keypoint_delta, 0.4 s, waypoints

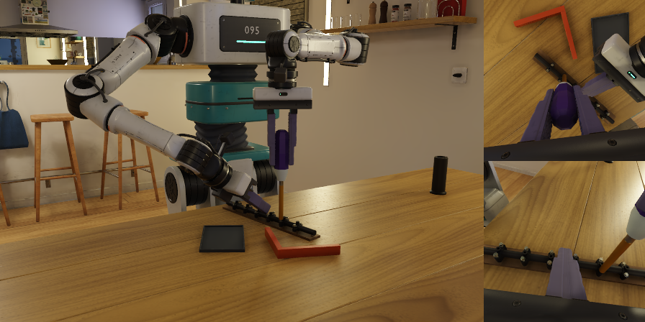R 55 341 1074, 60 60 52, 66 0 -75, 0. L 91 208 1020, 1 100 0, -100 1 -2, 31. Base. Camera 379, 0 20 98, 100 0 0

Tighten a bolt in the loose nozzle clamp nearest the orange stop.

R500506501494502502500502496 L501506499530500502467500500 B500500500
